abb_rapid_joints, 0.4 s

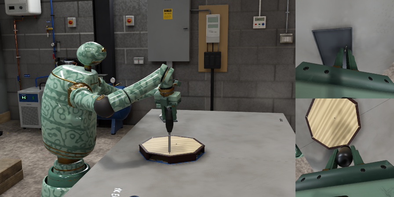R joints 103 65 -62 87 144 -129 10, 556 -398 982, 12 24 -96, 87 -49 -1, 36. L joints 65 43 -33 78 105 -135 -35, 592 397 775, 0 0 -100, -98 18 0, 11. Torso joints 184. Base. Camera 417 -1952 1373, 3 98 -19, 100 -3 -2
T_ROB_R: MoveAbsJ [102.7,65.3,-62.1,87.2,143.5,-128.5,10.1], vmax, fine, tool0;
T_ROB_R: g_MoveTo 35.8;
T_ROB_L: MoveAbsJ [64.8,43.1,-33.2,77.8,104.9,-134.9,-35.3], vmax, fine, tool0;
T_ROB_L: g_MoveTo 10.7;
Set_torso [183.6];
Set_base [0.0,0.0,0.0];

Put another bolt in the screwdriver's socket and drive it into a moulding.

T_ROB_R: MoveAbsJ [102.2,65.4,-62.0,87.5,143.1,-128.0,9.8], vmax, fine, tool0;
T_ROB_R: g_MoveTo 25.8;
T_ROB_L: MoveAbsJ [64.8,43.1,-33.1,77.8,104.9,-134.9,-35.4], vmax, fine, tool0;
Set_base [0.0,-0.1,0.0];
